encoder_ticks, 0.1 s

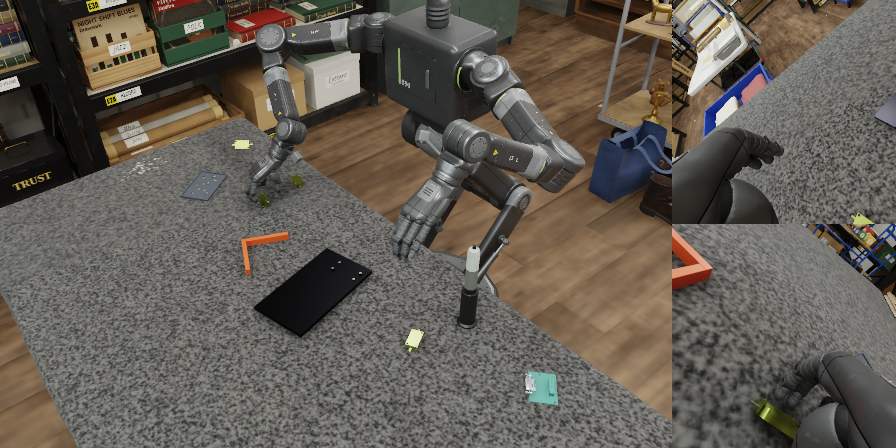R joints 87 46 -122 109 30 -62 106, 473 -230 20, 0 0 -100, 97 -26 0, 45, tips 15 17 124, 24 77 125, 6 77 125, -10 40 66, -22 39 59. L joints 60 68 -28 89 69 -85 9, 509 479 315, -1 0 -100, -100 0 1, 96, tips 15 12 123, 21 -106 124, 4 -106 125, -13 -107 122, -28 -104 102. Torso joints 295. Base. Camera 1217 1222 1155, -45 -65 -61, -80 60 -5
3035,2572,662,3287,2387,1347,3259,45,15,17,124,24,77,125,6,77,125,-10,40,66,-22,39,59,2735,2817,1733,3057,2837,1082,2150,96,15,12,123,21,-106,124,4,-106,125,-13,-107,122,-28,-104,102,295,0,0,2048

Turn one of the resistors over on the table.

3044,2582,664,3298,2395,1343,3250,38,15,25,123,24,73,124,6,73,124,-10,40,65,-21,39,59,2735,2817,1733,3057,2837,1083,2150,96,15,12,123,21,-106,124,4,-106,125,-13,-107,122,-28,-104,102,295,0,0,2048
